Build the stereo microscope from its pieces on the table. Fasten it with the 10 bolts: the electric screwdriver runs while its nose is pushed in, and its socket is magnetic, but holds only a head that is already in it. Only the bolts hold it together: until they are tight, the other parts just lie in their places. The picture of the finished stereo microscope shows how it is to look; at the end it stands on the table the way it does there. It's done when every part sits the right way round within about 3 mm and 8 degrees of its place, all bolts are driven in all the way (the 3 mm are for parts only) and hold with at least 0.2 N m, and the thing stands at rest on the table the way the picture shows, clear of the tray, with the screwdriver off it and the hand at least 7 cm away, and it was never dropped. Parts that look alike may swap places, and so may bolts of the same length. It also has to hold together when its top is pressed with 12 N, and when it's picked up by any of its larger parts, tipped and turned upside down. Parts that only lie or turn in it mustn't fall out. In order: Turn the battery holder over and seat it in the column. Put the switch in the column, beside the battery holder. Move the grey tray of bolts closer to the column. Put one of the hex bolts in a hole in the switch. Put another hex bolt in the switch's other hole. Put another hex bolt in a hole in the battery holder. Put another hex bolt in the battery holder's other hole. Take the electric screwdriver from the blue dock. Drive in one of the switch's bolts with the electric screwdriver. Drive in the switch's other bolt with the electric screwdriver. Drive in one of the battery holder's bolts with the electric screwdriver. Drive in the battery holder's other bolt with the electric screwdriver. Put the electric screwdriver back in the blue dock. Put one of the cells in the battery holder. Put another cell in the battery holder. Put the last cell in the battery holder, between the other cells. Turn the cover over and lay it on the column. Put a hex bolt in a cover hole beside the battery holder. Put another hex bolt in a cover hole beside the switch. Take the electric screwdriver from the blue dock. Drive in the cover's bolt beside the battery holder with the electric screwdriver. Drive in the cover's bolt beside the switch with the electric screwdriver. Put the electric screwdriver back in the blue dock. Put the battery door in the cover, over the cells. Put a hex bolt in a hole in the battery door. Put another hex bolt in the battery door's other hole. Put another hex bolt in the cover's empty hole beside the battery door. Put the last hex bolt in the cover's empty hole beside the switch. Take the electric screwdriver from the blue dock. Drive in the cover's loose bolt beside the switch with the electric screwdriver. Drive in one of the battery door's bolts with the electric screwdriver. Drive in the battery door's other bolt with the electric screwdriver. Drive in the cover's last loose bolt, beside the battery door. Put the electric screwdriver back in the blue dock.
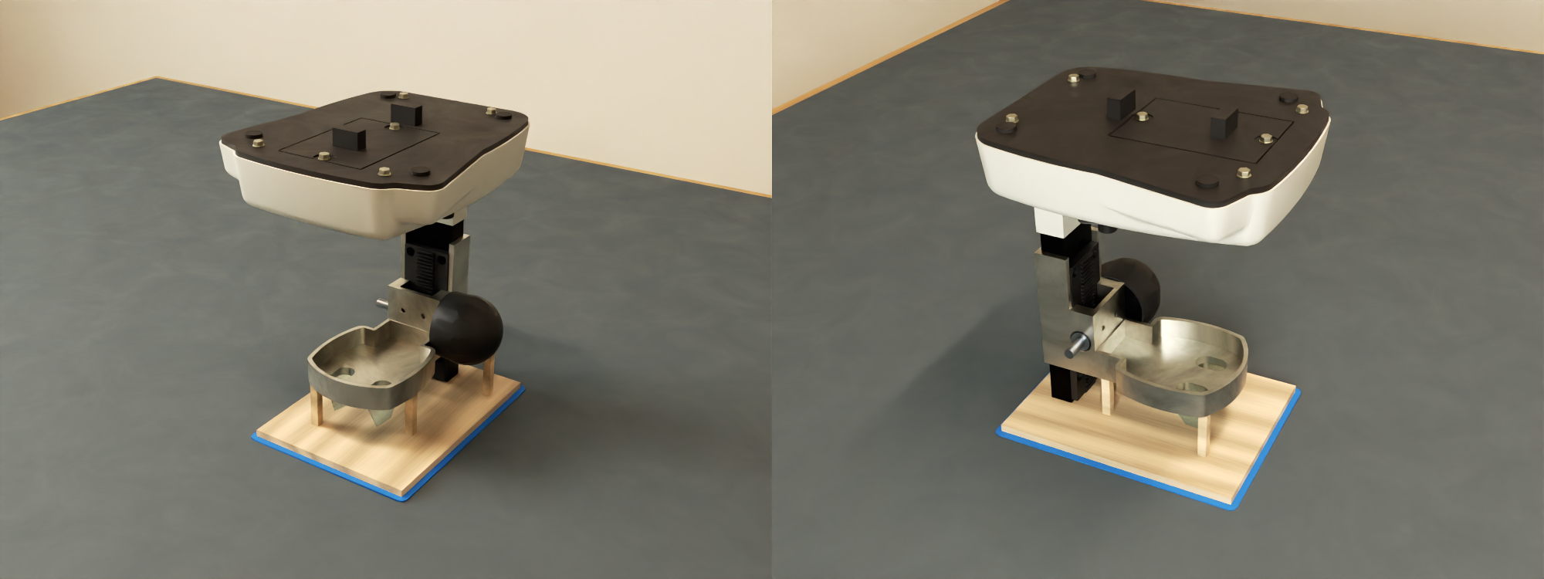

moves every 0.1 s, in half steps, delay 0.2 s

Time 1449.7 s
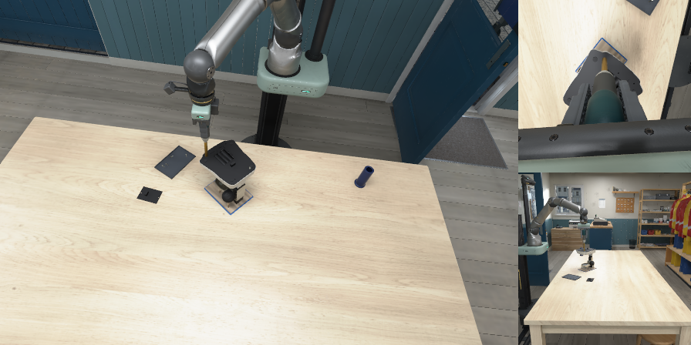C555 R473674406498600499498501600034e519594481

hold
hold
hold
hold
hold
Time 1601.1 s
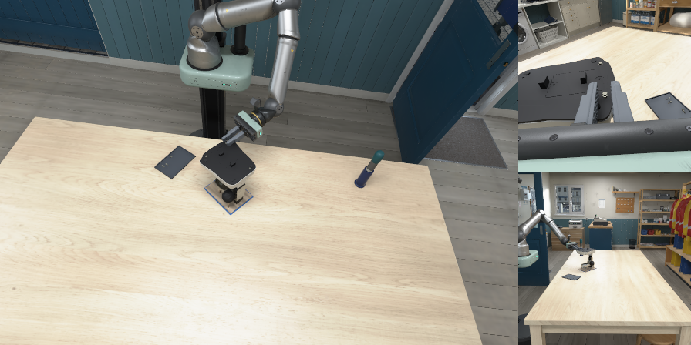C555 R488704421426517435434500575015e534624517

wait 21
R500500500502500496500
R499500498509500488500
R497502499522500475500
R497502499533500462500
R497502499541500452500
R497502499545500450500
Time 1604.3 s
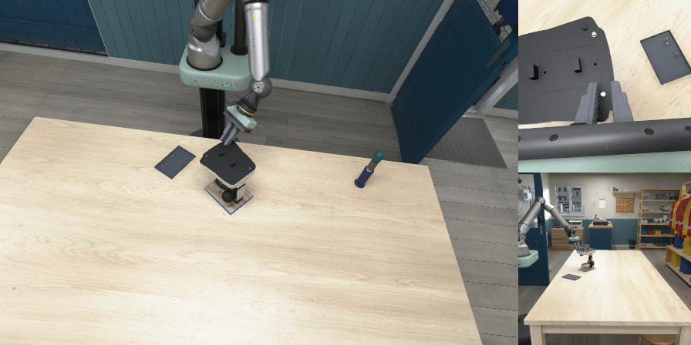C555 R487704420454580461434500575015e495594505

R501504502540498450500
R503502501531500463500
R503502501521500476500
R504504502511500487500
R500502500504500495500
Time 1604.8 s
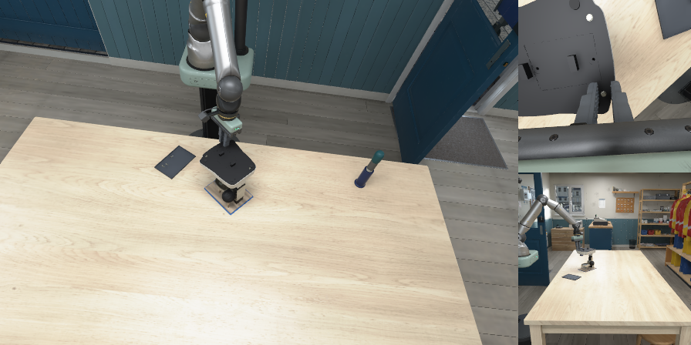C555 R487705420496600495434501575015e468593492

hold
hold
hold
hold
hold
hold
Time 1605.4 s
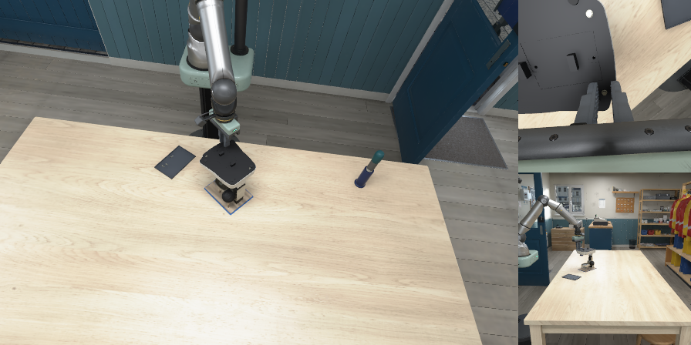C555 R487705420499600498434501575015e467593491

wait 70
R500500500500500500496
hold
R500502500
hold
R500502500
R500502500
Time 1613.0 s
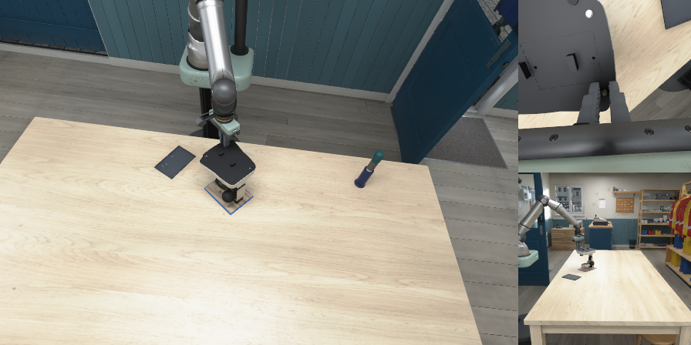C555 R487705420499600498434501575011e467593491

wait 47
R502500499
hold
hold
hold
hold
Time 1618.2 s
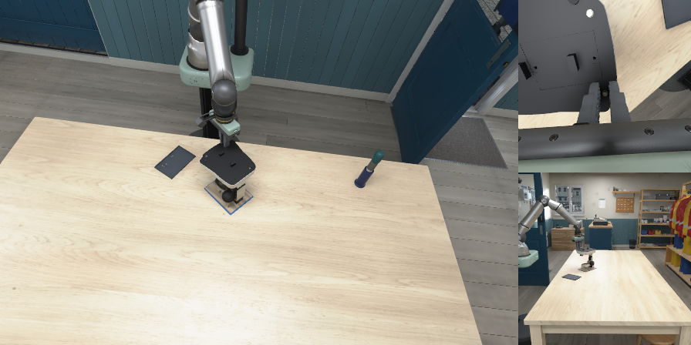C555 R488706420499600498434501575011e467593490

hold
hold
hold
hold
hold
hold
hold
hold
hold
hold
hold
hold
hold
hold
hold
hold
hold
hold
hold
hold
hold
R500500500501500502489
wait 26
R500498500
hold
R502490499
R502482499
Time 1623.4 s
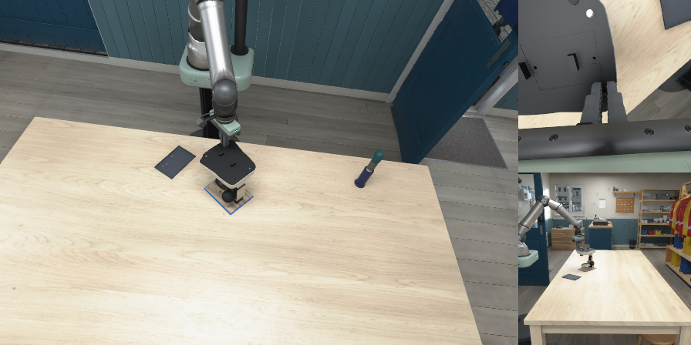C555 R487705420498600499434500575006e467593490

R502478496499510498500
R501478490500522500500
R505484481500540500500
R507492473500556500500
R507496468500566500500
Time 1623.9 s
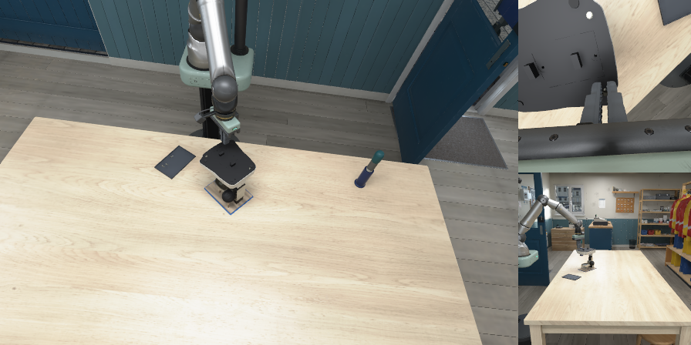C555 R488701419499600498440500580006e467592492

R508500467501570502500
R511500468500572500500e532520483
R509500469500570500500
R508498467500570500500
R508498467500572500500
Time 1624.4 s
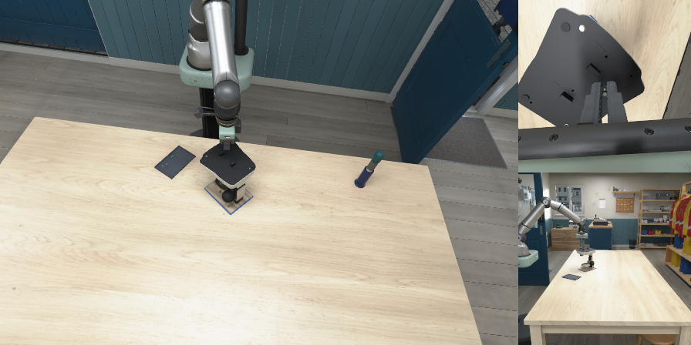C555 R490700410498600500505500600006e475598487

R509500469500568500500
R509502472500564500500
R506508478500546500500
R502512487500526500500
R501512495500512500500
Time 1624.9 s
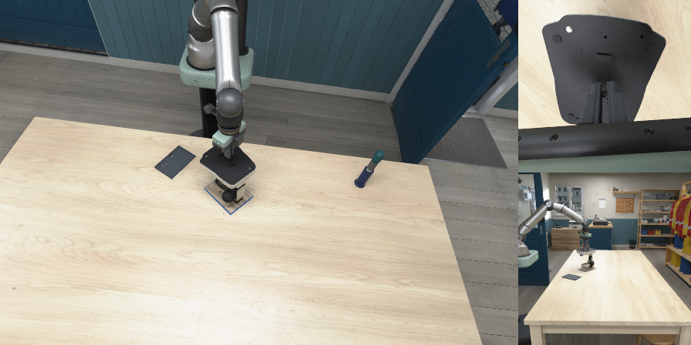C555 R492700403498600501560500580006e480603483

R502510499500504500500
hold
hold
hold
hold
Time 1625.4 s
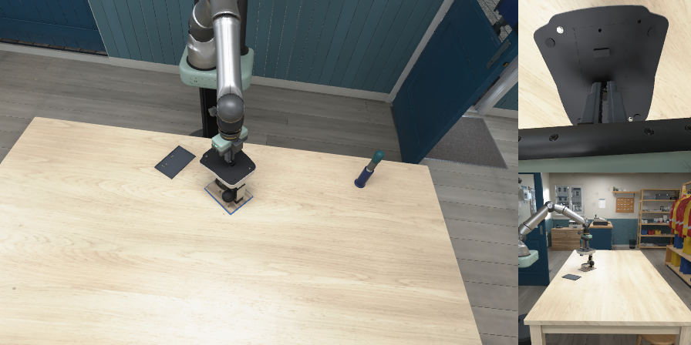C555 R493702401498600502570500572006e481605482

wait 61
R500502500
R500504500
R500506500
R500508500
hold
R500504500
hold
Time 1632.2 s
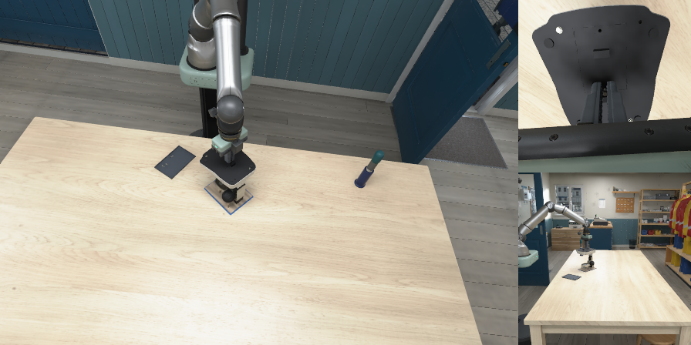C555 R493703401498600502570500572006e481605481

hold
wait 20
R503502501
R503508501e504510500
R500512500
R500500500
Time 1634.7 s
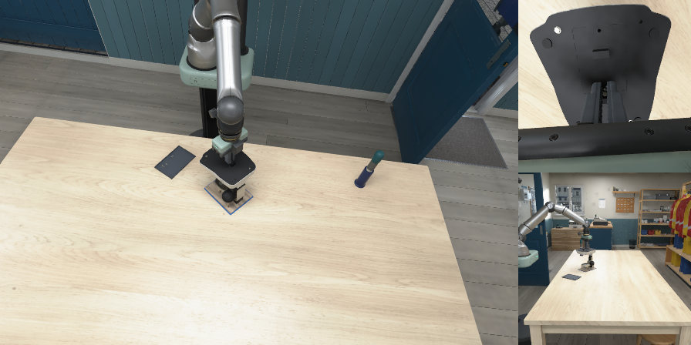C555 R493704401498600501570500572006e482606481

hold
hold
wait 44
R500498500
R500496500
R500496500
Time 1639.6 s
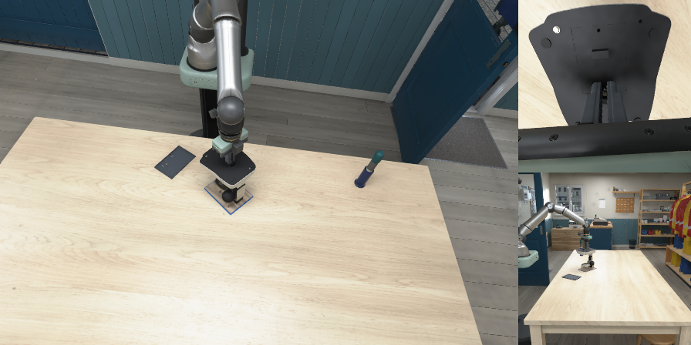C555 R493704401498600502570500572006e482606481

hold
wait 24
R498498501
hold
hold
hold
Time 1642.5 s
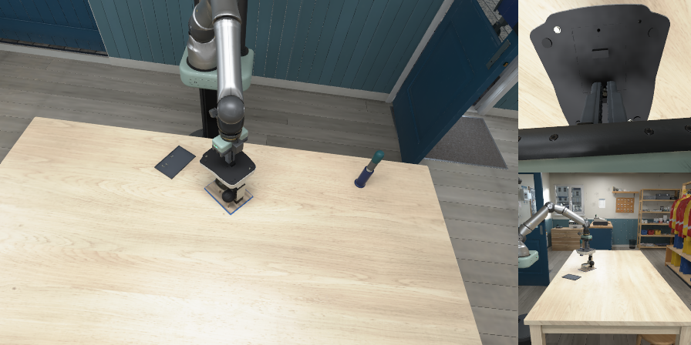C555 R493704401498600502570500572006e482606482

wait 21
R498504501
R498508501
R500512500
R502512499e500512500
R500508500
hold
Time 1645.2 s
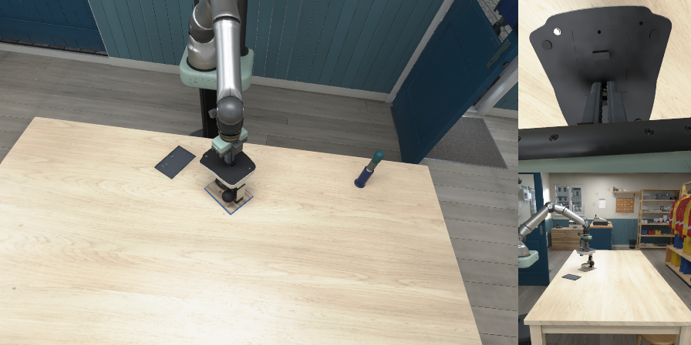C555 R492705401498600502570500572006e482606481

R500500500
hold
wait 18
R500500500500500500514
R500500500500500500504
hold
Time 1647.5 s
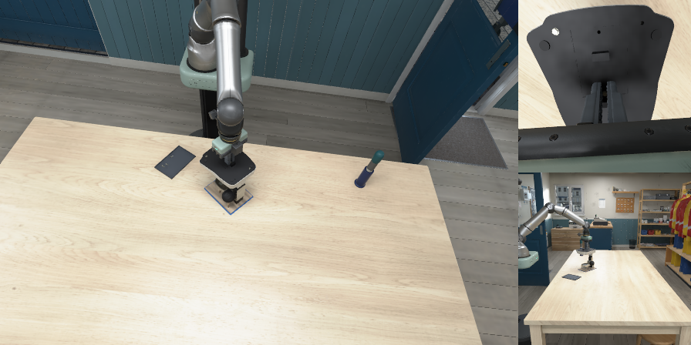C555 R493706401498600502570500572006e481608481

hold
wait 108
R500498500
R500492500
R500484500
R498472501
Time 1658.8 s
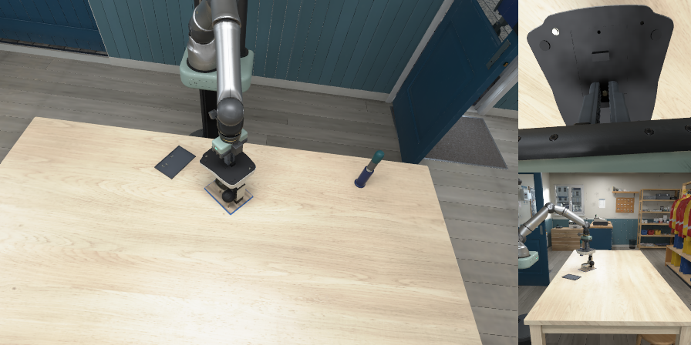C555 R493705401498600502570500572010e481608481

R497458502500498500500
R485444506500496500500
R469434511500494500505
R448442519500494500500
R429462529500494500500
